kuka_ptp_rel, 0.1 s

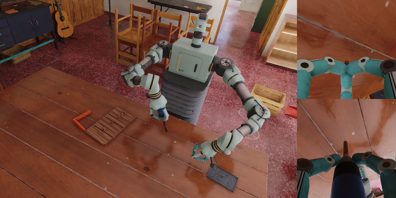R joints 78 13 -57 82 -139 129 75, 523 11 215, -10 33 -94, -56 76 33, 23, tips 0 -19 145, 17 9 146, -18 9 146. L joints 64 51 -71 83 -99 77 -27, 555 241 50, 10 -56 -82, 87 -36 35, 0, tips 0 8 131, 7 -4 131, -6 -3 130. Torso joints 310. Base. Camera 1289 244 997, -71 -30 -64, -45 89 8

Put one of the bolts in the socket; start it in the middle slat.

R: PTP_REL {A1 -0.02, A2 0.05, A3 -0.01, A4 0.13, A5 0.05, A6 -0.10, A7 -0.17}
R: GRIP(8.0)
L: PTP_REL {A1 -2.09, A2 -0.32, A3 1.45, A4 1.40, A5 2.05, A6 -2.78, A7 -9.82}
